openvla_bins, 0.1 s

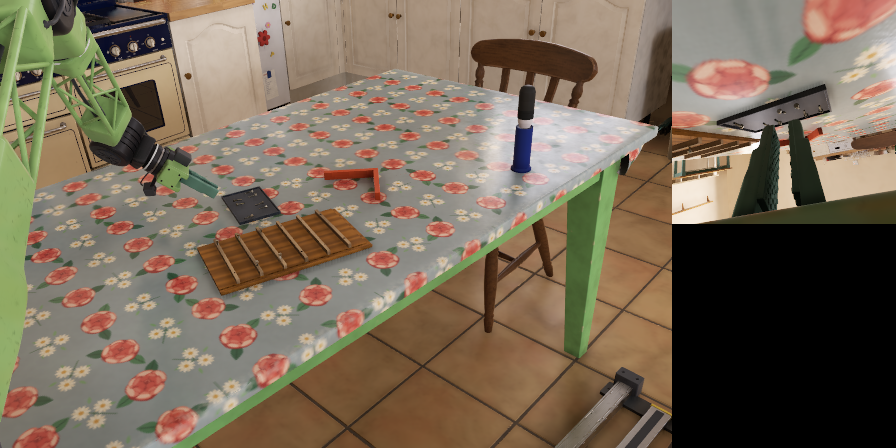R -268 -70 1349, 77 45 45, -22 -47 85, 12. Base. Camera 633, -7 -86 -50

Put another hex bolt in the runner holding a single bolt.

128 127 130 130 129 123 29 128 128 128
